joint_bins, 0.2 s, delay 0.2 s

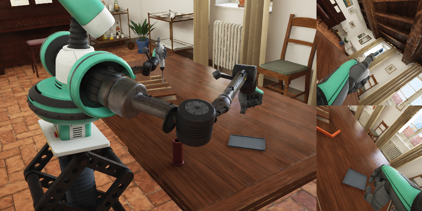R joints 73 65 -61 98 81 -60 0, 569 -278 183, 1 0 -100, 87 49 1, 2, tips 18 35 106, 18 59 108, 7 44 75, -10 40 66, -21 39 60. L joints 39 43 -25 70 110 35 27, 713 480 266, 95 -17 24, -15 -98 -12, 0, tips 69 -93 79, 21 -34 76, 5 -28 64, -11 -26 61, -26 -30 66. Torso joints 233. Base. Camera -230 -1033 706, 44 79 -41, 86 -50 -4

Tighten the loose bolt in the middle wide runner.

128 128 128 128 128 128 128 5 128 128 128 128 128 128 128 128 128 128 128 128 128 128 128 128 128 128 128 127 128 129 0 128 128 128 128 128 128 128 128 128 128 128 128 128 128 128 128 128 128 128
